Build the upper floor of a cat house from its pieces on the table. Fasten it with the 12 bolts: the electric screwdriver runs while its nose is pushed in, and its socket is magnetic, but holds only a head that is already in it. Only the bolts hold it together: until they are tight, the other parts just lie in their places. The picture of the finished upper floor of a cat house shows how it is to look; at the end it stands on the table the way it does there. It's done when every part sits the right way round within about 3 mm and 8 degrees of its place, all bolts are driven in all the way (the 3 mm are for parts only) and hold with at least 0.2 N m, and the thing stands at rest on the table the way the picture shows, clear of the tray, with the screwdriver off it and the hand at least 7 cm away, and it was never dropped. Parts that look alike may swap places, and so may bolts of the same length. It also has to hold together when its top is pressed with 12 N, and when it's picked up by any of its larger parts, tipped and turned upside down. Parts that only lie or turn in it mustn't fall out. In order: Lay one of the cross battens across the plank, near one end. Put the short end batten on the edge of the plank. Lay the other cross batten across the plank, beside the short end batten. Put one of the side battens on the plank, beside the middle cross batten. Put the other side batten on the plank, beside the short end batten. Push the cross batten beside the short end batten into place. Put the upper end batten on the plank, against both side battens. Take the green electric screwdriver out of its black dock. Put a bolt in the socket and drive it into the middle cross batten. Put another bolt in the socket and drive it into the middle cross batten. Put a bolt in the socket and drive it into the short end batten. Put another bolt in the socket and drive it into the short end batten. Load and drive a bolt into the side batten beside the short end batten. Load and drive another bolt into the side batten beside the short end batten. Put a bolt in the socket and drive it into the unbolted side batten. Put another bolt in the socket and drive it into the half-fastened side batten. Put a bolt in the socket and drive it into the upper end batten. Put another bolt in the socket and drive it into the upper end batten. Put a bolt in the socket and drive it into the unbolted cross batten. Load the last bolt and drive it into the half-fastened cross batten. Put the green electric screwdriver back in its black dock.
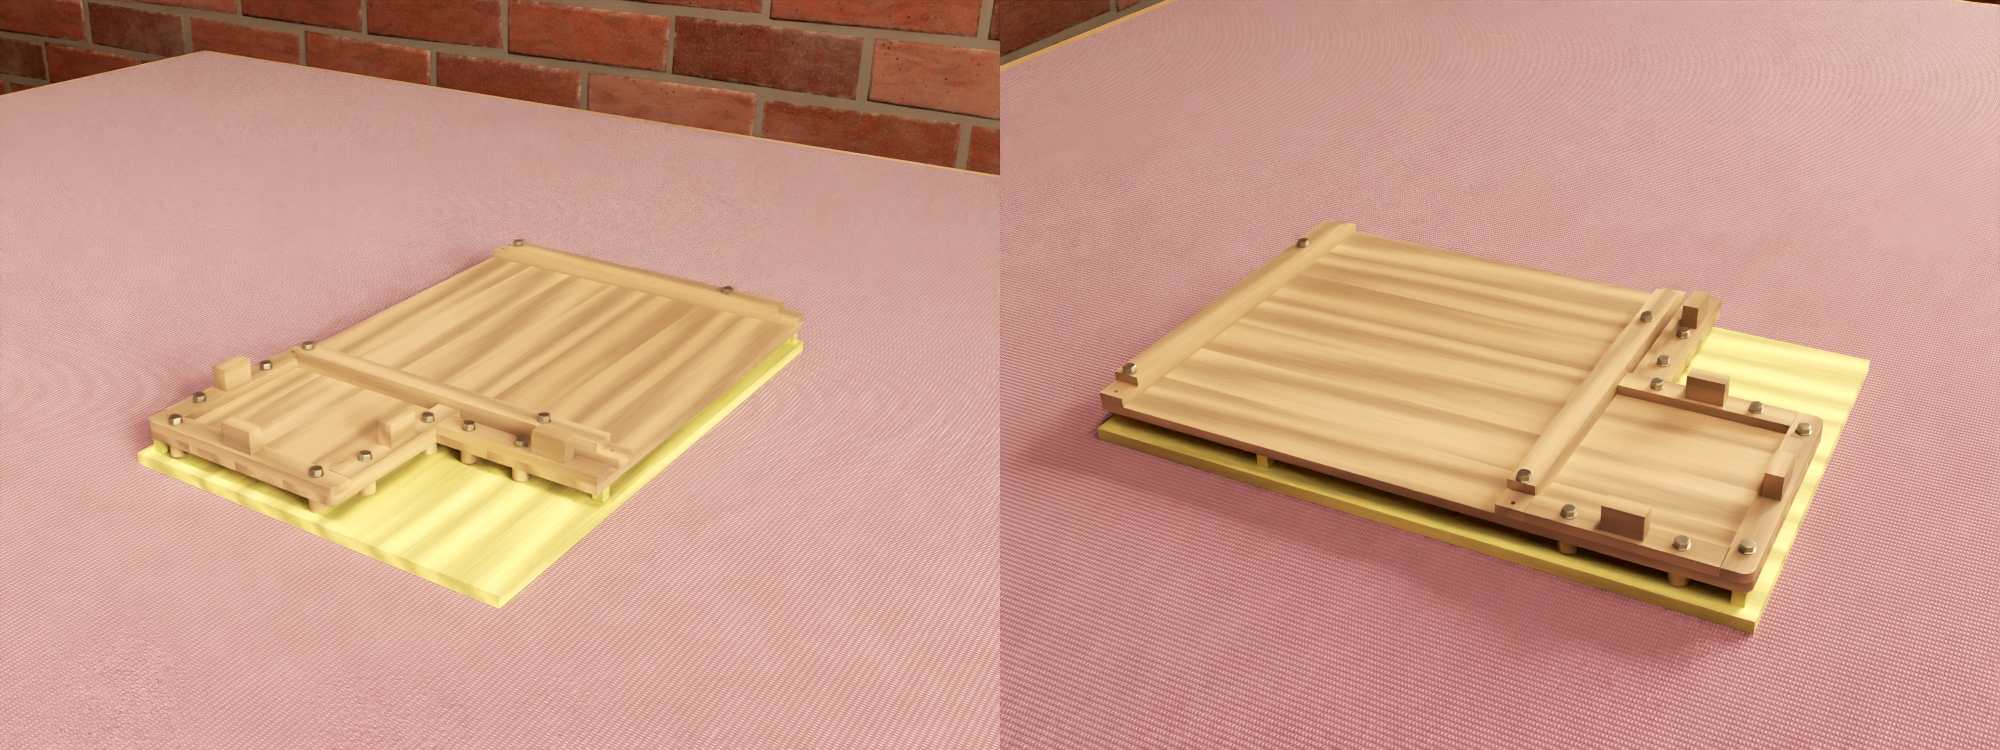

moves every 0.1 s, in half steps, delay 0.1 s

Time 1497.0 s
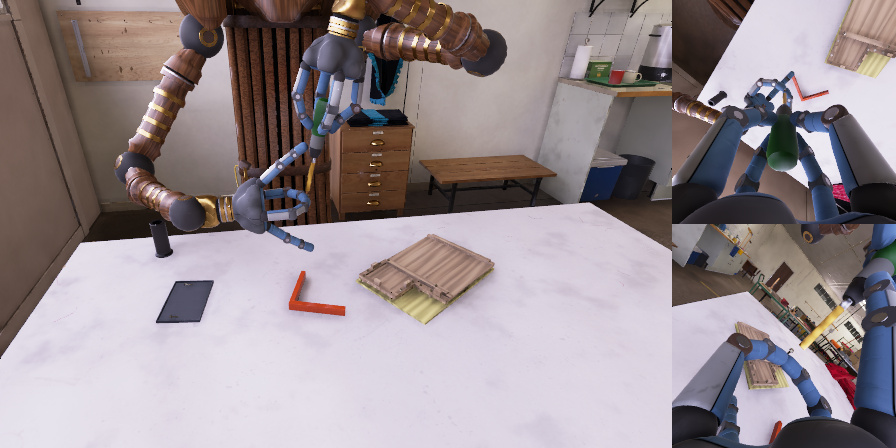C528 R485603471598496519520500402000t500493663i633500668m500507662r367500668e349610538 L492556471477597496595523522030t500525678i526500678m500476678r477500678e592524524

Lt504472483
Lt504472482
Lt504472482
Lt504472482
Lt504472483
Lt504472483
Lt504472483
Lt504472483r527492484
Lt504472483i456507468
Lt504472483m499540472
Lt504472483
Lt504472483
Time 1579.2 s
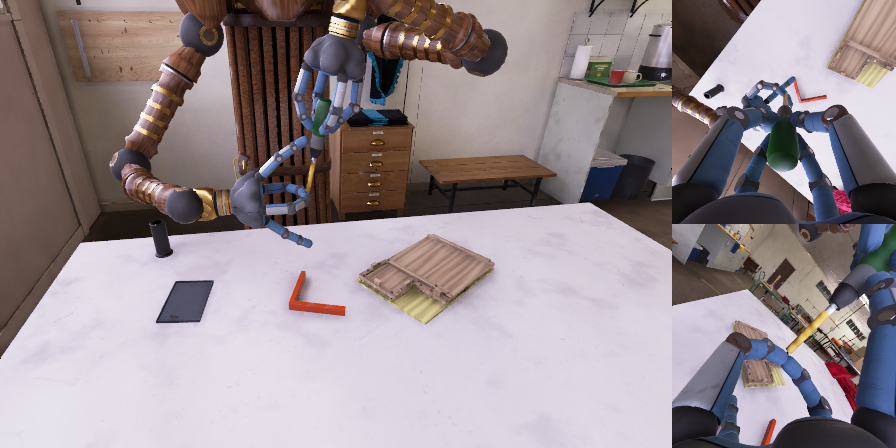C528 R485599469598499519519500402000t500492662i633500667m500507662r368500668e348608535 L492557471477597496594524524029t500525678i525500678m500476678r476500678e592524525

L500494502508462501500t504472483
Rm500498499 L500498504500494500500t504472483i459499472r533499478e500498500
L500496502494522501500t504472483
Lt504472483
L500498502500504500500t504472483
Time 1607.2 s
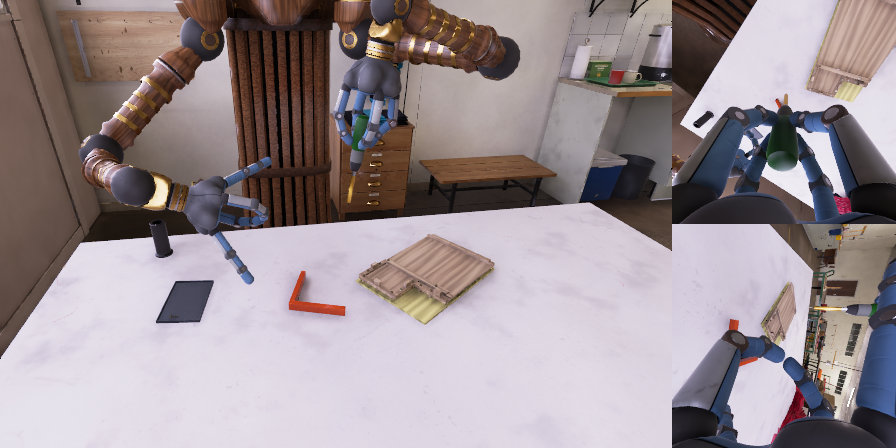C528 R459610458587542526549432446004t500488662i646500657m500512662r354500657e336593523 L517569482483598497596518523029t500525678i525500678m500476678r476500678e608529543

R471520477444466518500 L579534542501500492500t503474484
R469524477444462518500e497452456 L577536542501500494500t503474484e535520569
R469520477442458518500 L573532541503500494500t503474484i458499470
R470518479446456520500 L573530541503500494500t503474484
R472518479452454519500 L573534543503500494500t503474484e526518570
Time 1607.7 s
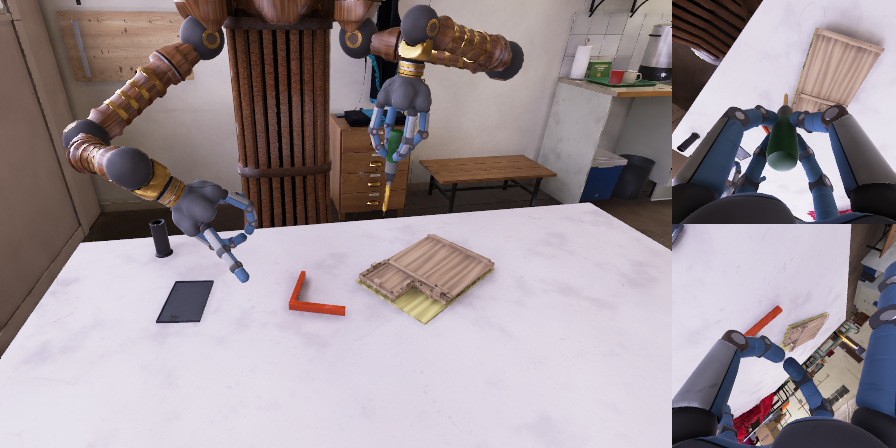C528 R450617450568569524569428510004t500488662i646500657m500512662r354500657e335581514 L539579493489599498597511523029t500525678i525500678m501476678r476500678e619533563

R474518479456450519500 L575534540503500494500t503474484i459499471
R474516481458450521500e509450457 L576534536501500494500t503474484
R474518481460448520500 L574534534501500494500t503474484i458499470e517512565
R470518479460446520500 L568532533503500494500t503474484
R468520479464446522500e511454471 L559528530503500494500t503474484
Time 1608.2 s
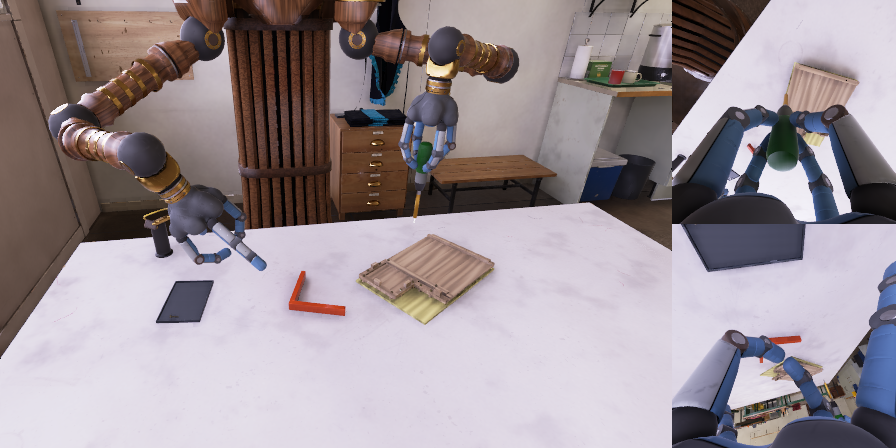C528 R442623444543588519559457569004t500488662i646500657m500512662r354500657e336568504 L560590504494600500597506523029t500525678i525500678m501476678r476500678e626538584

R468520479470444523500 L551526529501500494500t503474484
R470522481472442523500 L539524522t503474484
R470524481476442525500e521458468 L528522515t503474484
R470524479478444524500 L519514512t503474484
R465526478480448524500 L513510509t503474484
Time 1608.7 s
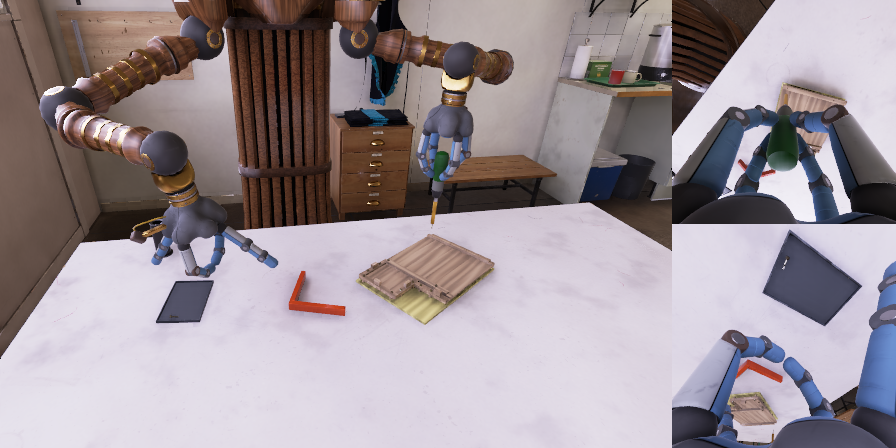C528 R433630438517598511521486597004t500488662i646500657m500512662r354500657e339556496 L571598509496600501597503523029t500525678i525500678m501476678r476500678e627541597

R459538474484458518500 L507506507t503474484i458498470
R452548469487472511500 L503504506t503474484
R448554467493486507500e500506502 Lt503474484
R450552467 L498496502t503474484
R463540476498500500500 Lt503474484
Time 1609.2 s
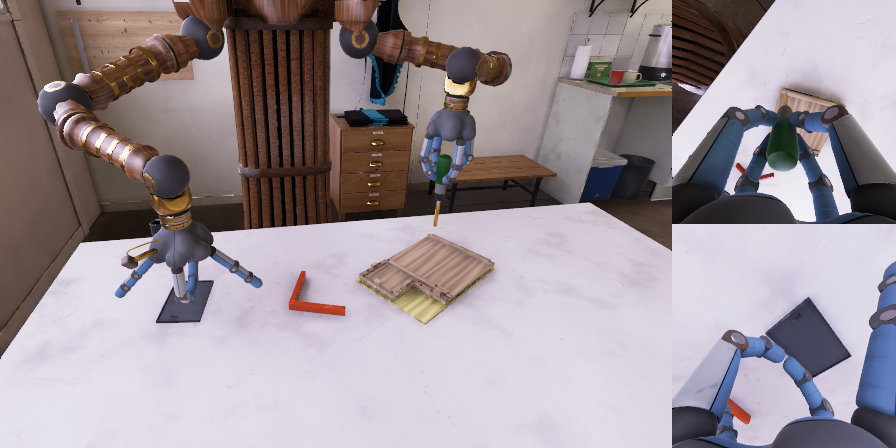C528 R421642429500600501487499599004t500488662i646500657m500512662r354500657e341553494 L574600511496600501597503523029t500525678i525500678m501476678r476500678e627543600

R476528486 Lt503474484
R487512495 Lt503474484
Lt503474484
R500498502 Lt503474484
Lt503474484r534500477
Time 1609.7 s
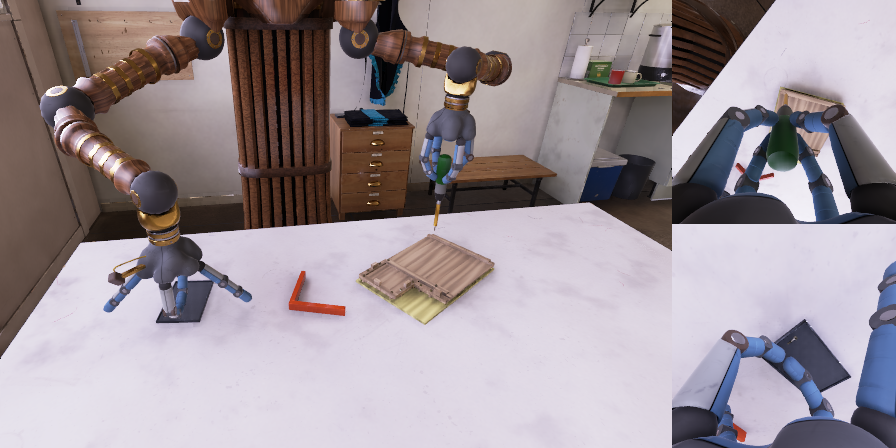C528 R415648425500600500487500599004t500488662i646500657m500512662r354500657e340556495 L574600511497600501597503523029t500525678i525500678m501476678r476500678e627543600

Lt503474484
Lt503474484
Lt503474484
Lt503474484
Lt503474484
Lt503474484
Lt503474484
Lt503474484
Lt503474484
Lt503474484
Lt503474484
Lt503474484
Lt503474484
Lt503474484
Lt503474484
Lt503474484
Lt503474484
Lt503474484
Lt503474484
Lt503474484
Lt503474484
Lt503474484
Lt503474484
Lt503474484
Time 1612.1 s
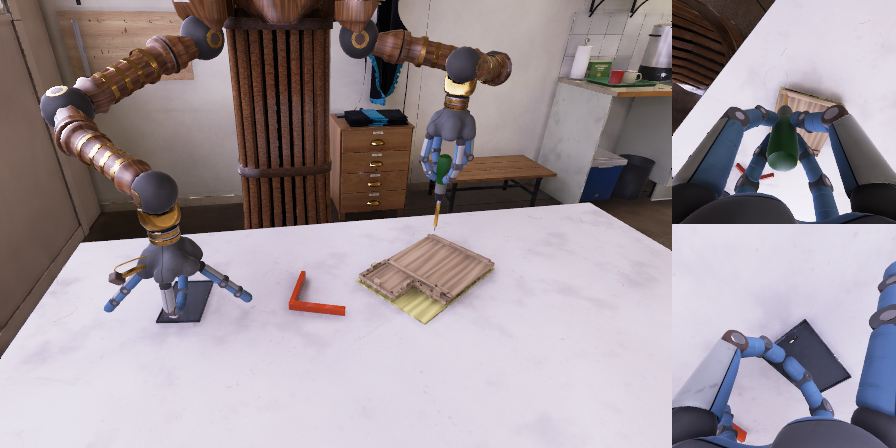C528 R416648425500600500487500599004t500488662i646500657m500512662r354500657e340556495 L574600511497600501597503523029t500525678i525500678m500476678r476500678e627543600

Lt503474484
Lt503474484
Lt503474484
Lt503474484r535500477
Lt503474484
Lt503474484
Lt503474484
Lt503474484
Lt503474484
Lt503474485
Lt503474485
Lt503474484
Lt503474484
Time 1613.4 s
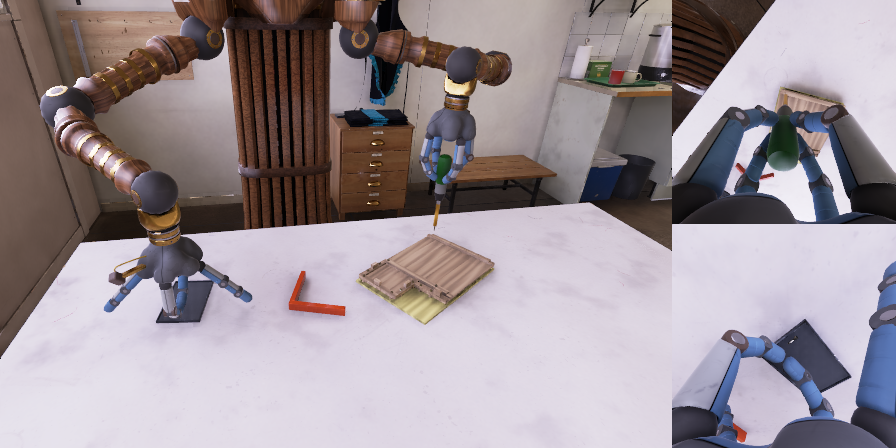C528 R416648425500600500487500599004t500488662i646500657m500512662r354500657e340556495 L574600511497600501597503523029t500525678i525500678m500476678r476500678e627543600

Lt503474484
Lt503474484
Lt503474484
Lt503474484
Lt503474484
Lt503474484
Lt503474484
Lt503474484
Lt503474484
Lt503474484
Lt503474484
Lt503474484
Lt503474484
Lt503474484
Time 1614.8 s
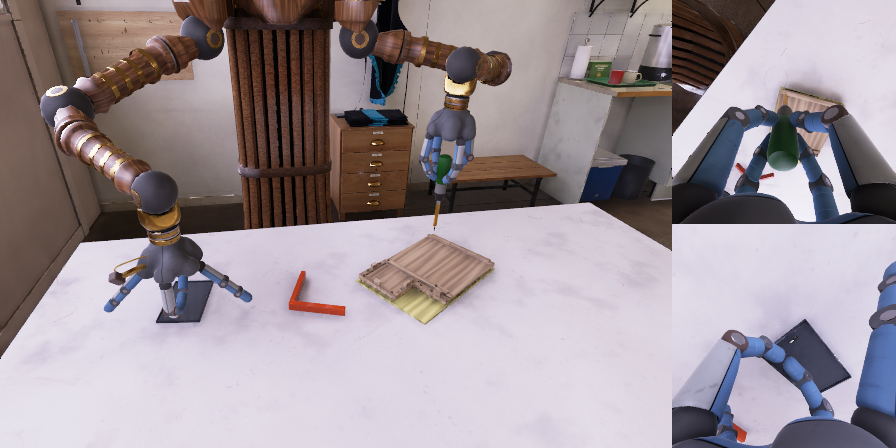C528 R416648425500600500487500599004t500488662i646500657m500512662r354500657e340556495 L574600511497600501597503523029t500525678i524500678m500476678r476500678e627543600

Lt503474484
Lt503474484
Lt503474484
Lt503474484
Lt503474484
Lt503474484
Lt503474484
Lt503474484r535500476
Lt503474484
Lt503474484
Lt503474484
Lt503474484
Lt503474484
Lt503474484
Lt503474484
Lt503474484
Lt503474484
Lt503474484
Lt503474484
Lt503474484
Lt503474483
Lt503474483
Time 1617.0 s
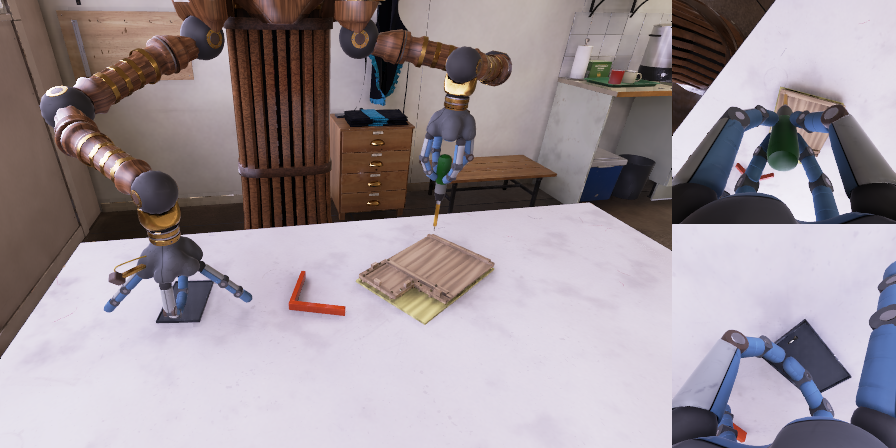C528 R416648425500600500487500599004t500488662i646500657m500512662r354500657e340556495 L574600511497600501597503523029t500525678i524500678m500476678r476500678e627543600

Lt503474484
Lt503474484
Lt503474484
Lt503474484
Lt503474484
Lt503474484
Lt503474484
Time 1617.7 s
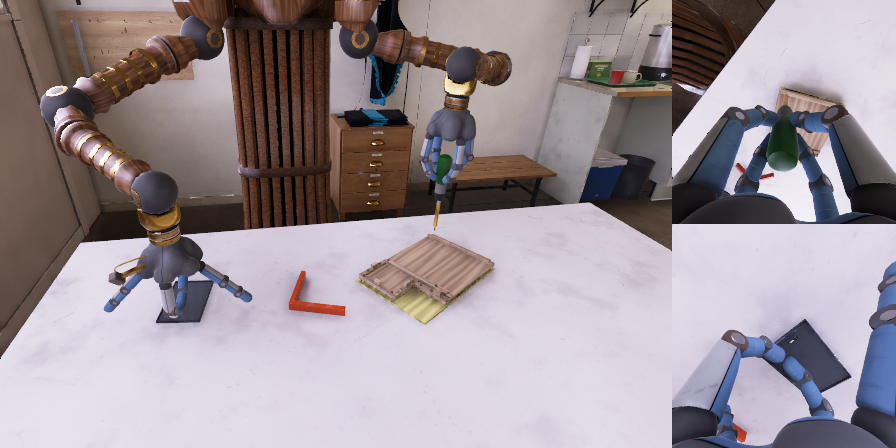C528 R416648425500600500487500599004t500488662i646500657m500512662r354500657e340556495 L574600511497600501597503523029t500525678i524500678m500476678r476500678e627543600

Lt503474484
Lt503474484
Lt503474484
Lt503474484
Lt503474484
Lt503474484
Lt503474484
Lt503474484
Lt503474484
Lt503474484
Lt503474484
Lt503474484
Lt503474484
Lt503474484
Lt503474484
Lt503474484
Lt503474484
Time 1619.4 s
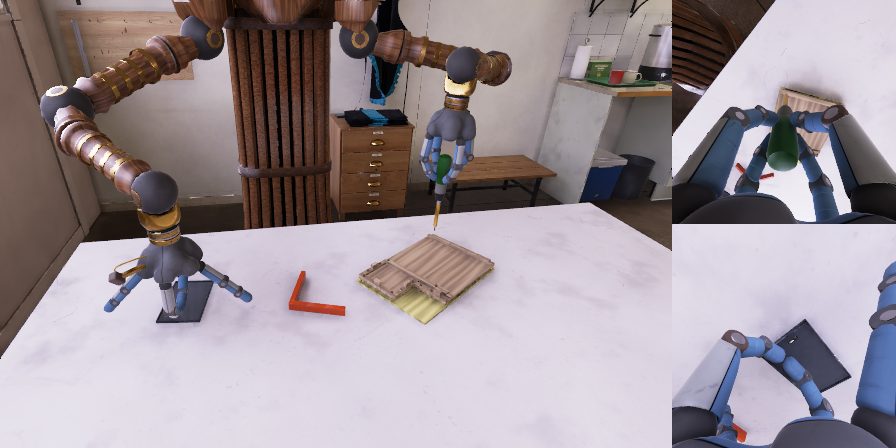C528 R416648425500600500487500599004t500488662i646500657m500512662r354500657e340556495 L574600511497600501597503523029t500525678i524500678m500476678r476500678e627543600

Lt503474484
Lt503474484
Lt503474484
Lt503474484
Lt503474484
Lt503474484
Lt503474484
Lt503474484
L496500502t503474484
L492504501t503474484
L492506501t503474484
L494506503t503474484
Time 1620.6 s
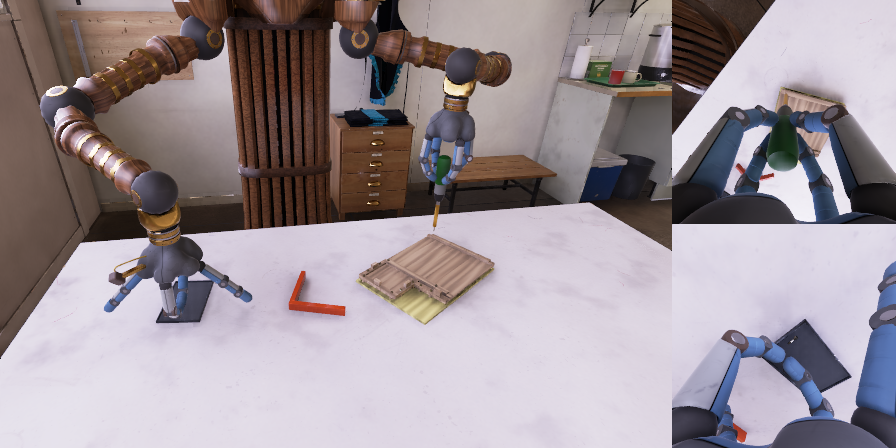C528 R416648425500600500487500599004t500488662i646500657m500512662r354500657e340556495 L574601511497600501597503523029t500525678i524500678m500476678r476500678e627543600

L498506504t503474484
L500508504t503474484
L500506502t503474484
L498504500t503474484
Lt503474484
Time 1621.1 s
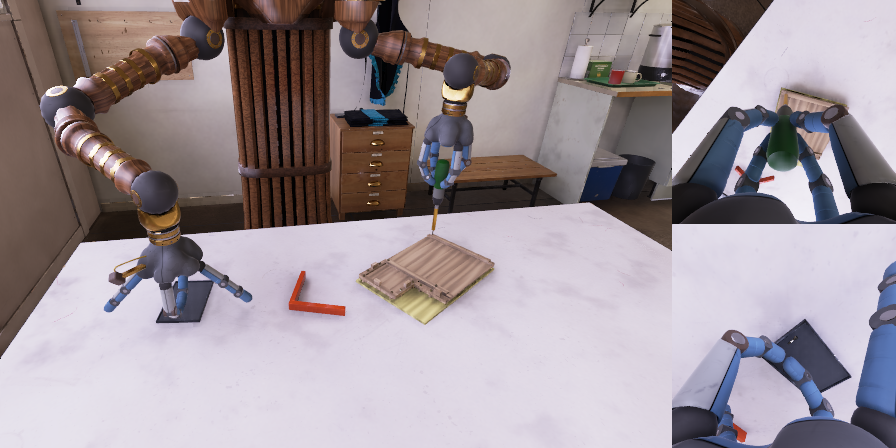C528 R416648425500600500487500599004t500488662i646500657m500512662r354500657e340556495 L573604511497600501597503523029t500525678i524500678m500476678r476500678e627545600

Lt503474484
Lt503474484
Lt503474484
Lt503474484
L498496502t503474484
Lt503474484
Lt503474484
Lt503474484
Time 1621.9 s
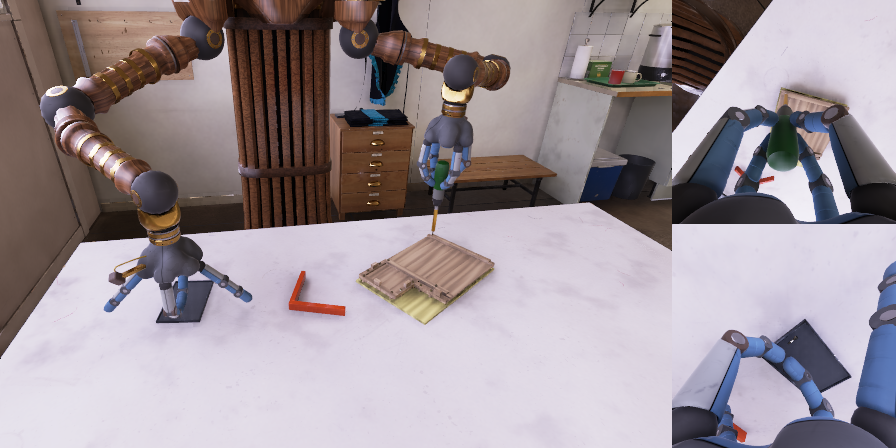C528 R416648425500600500487500599004t500488662i646500657m500512662r354500657e340556495 L573605511497600501597503523029t500525678i524500678m500476678r476500678e627546600

Lt503474484
Lt503474484
Lt503474484
Lt503474484
Lt503474484
Lt503474484
Lt503474484
Lt503474484
Lt503474484
Lt503474484
Lt503474484
Lt503474484
Lt503474484
Lt503474484
Lt502474484r536500476
Lt502474484
Lt502474485
Lt502474485
Lt502474484
Lt502474484
Lt502474484
Lt502474484
Lt502474484
Lt502474484
Lt502474484
Lt502474484
Lt502474484
Lt502474484
Lt502474484
Lt502474484
Lt502474484
Lt502474484
Lt502474484
Lt502474484
Lt502474484
Lt502474484
Lt502474484
Lt502474484
Lt502474484
Lt502474484
Lt502474484
Lt502474484
Lt502474484
Lt502474484
Lt502474484
Lt502474484
Lt502474484
Lt502474484
Lt502474484
Lt502474484r536499475
Lt502474484
Lt502474484
Lt502474484
Lt502474484
Lt502474484
Lt502474484
Lt502474484
Lt502474484
Lt502474484
Lt502474484
Lt502474484
Lt502474484
Lt502474484
Lt502474484
Lt502474484
Lt502474484
Lt502474484
Lt502474484
Lt502474484
Lt502474484
Lt502474484
Lt502474484
Lt502474484
Lt502474484
Lt502474484
Lt502474484
Lt502474484
Lt502474484
Lt502474484
Lt502474484
Lt502474484
L498498502t502474484
L498502502t502474484
L498506502t502474484
L498506502t502474484
L498506502t502474484
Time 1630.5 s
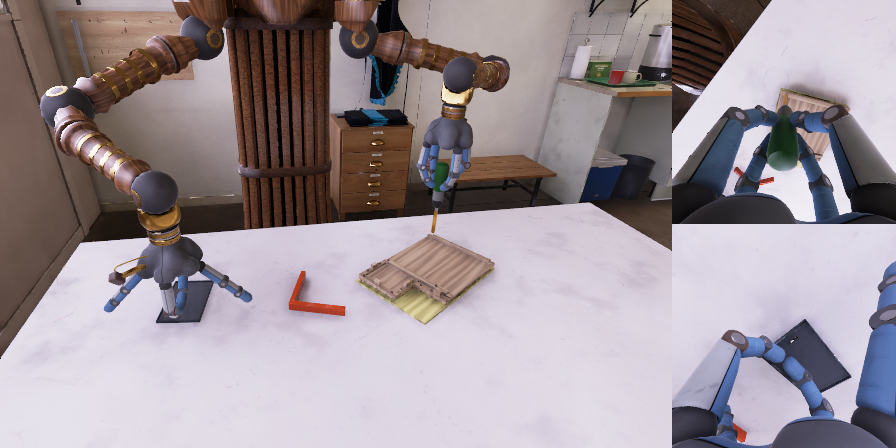C528 R416648425500600500487500599004t500488662i646500657m500512662r354500657e340556495 L573606511497600501597503523029t500525678i525500678m500476678r476500678e627546600

L498506502t502474484
L498508502t502474484r536500476
Lt502474484i459498471m499540472r536500475
Lt502474484
Lt502474484i458498470
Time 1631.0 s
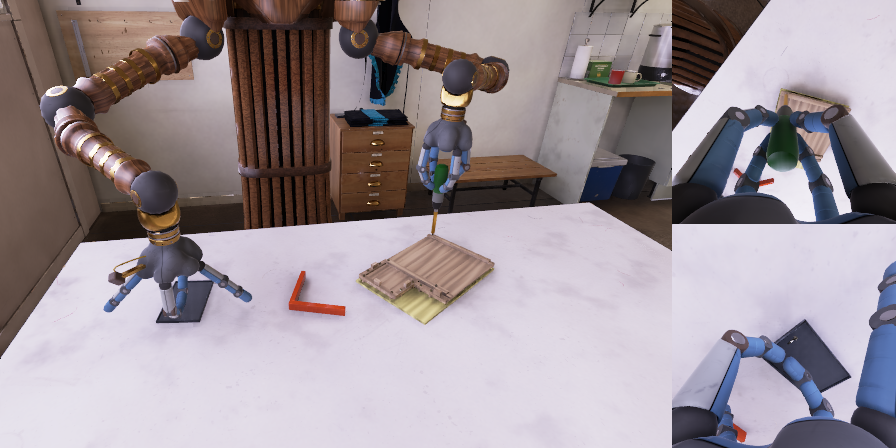C528 R415648425500600500487500599004t500488662i646500657m500512662r354500657e340556495 L573607511497600501597503523029t500525678i524500678m500476678r476500678e626547601

L500504502t502474484
L498506502t502474484
Lt502474484m500540472
Lt502474484
Lt502474484
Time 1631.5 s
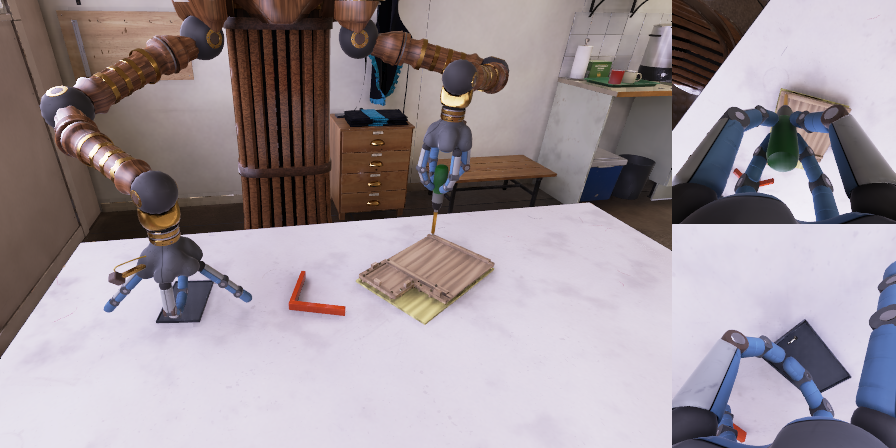C528 R415648425500600500487500599004t500488662i646500657m500512662r354500657e341556495 L573607510497600501597503523029t500525678i524500678m500476678r476500678e626547601

Lt502474484
Lt502474484i459498471
Lt502474484e479570496
R498498502 L500504502t502474484i458498470
R494502503 Lt502474484
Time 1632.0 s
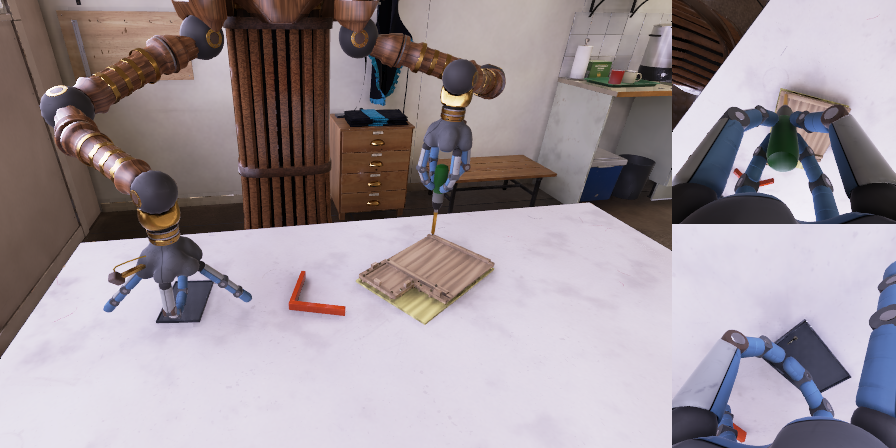C528 R415648425500600500487500599004t500488662i646500657m500512662r354500657e341556495 L573607510497600501597503523029t500525678i524500678m500476678r476500678e625553601

R486508503 Lt502474484
R482512504500498500500 L498506502t502474484i459498471m500539472
R480512504 Lt502474484
R486514503 Lt502474484
R494514503 L498506502t502474484i458498470
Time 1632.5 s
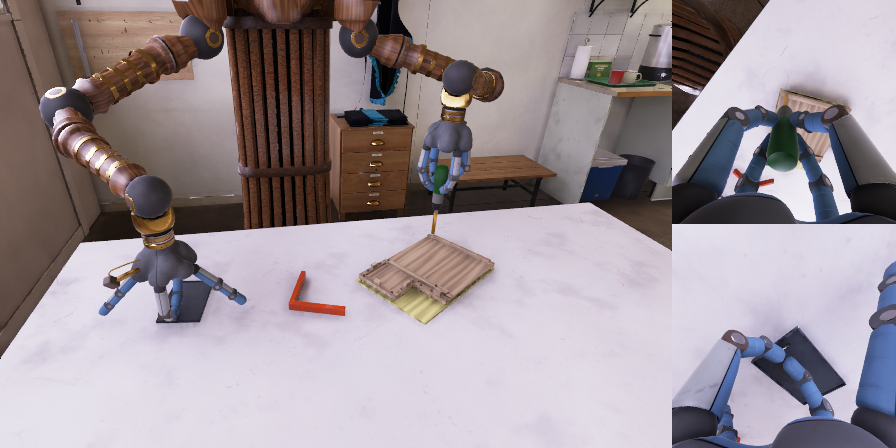C528 R412651426500600500486500599004t500488662i646500657m500512662r354500657e339557497 L573608510497600501597503523029t500525678i524500678m500476678r476500678e624556601

R498512500 Lt502474484
R498508500 Lt502474484
R498506502 L498506502t502474484i459498471
Lt502474484
R499502506 Lt502474484
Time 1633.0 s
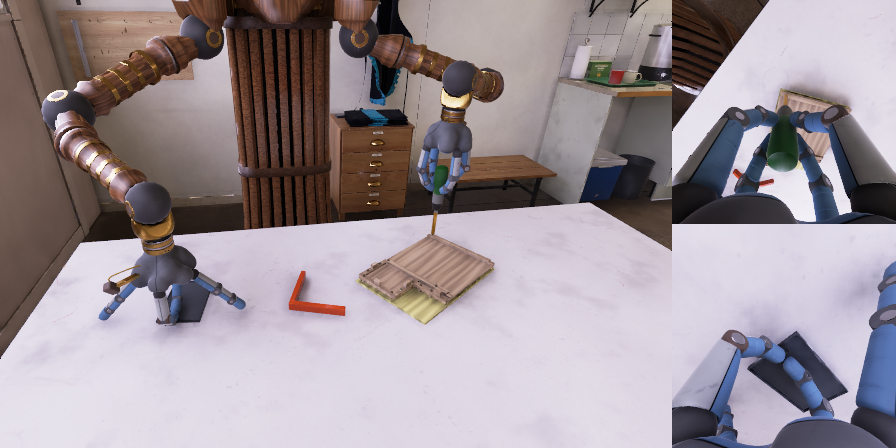C528 R411654426500600500486500599004t500488662i646500657m500512662r354500657e339559497 L573608510497600501597503523029t500525678i524500678m500476678r476500678e624556601

R501502508t500499501 Lt502474484i459498470
R501500508 L498506502t502474484
R499498508 Lt502474484i459498471
R499498508 Lt502474484
R499498508 L498506502t502474484
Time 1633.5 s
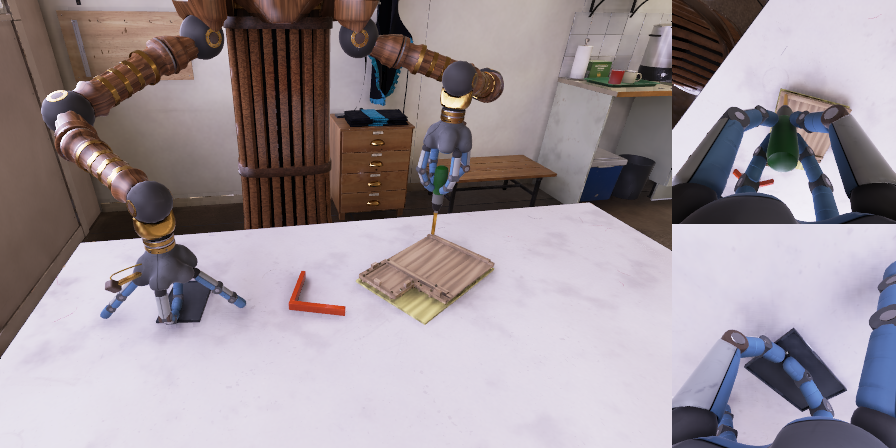C528 R411654427500600500486500599005t500488663i646500657m500512662r354500657e338559498 L573608510497600501597503523029t500525678i524500678m500476678r476500678e624556601

R499500508 Lt502474484
R501500506 Lt502474484
R502500504 Lt502474484
R504498502 L500506502t502474484
R506498499 Lt502474484
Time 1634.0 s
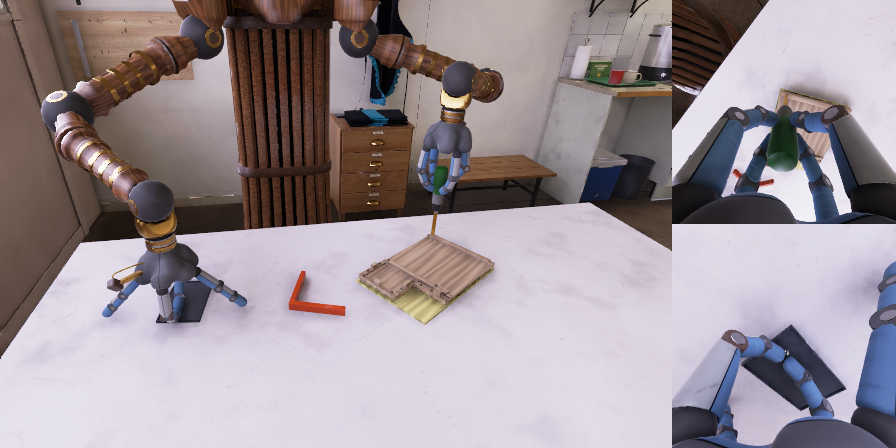C528 R411655429500600500486500599005t500488663i646500657m500512662r354500657e338560499 L573608510497600501597503523029t500525678i524500678m500476678r476500678e624556601

R506498497 Lt502474484
R504498500 L498506504t502474484
R502498502 Lt502474484
R502500502 L498506502t502474484i460499472
Lt502474484
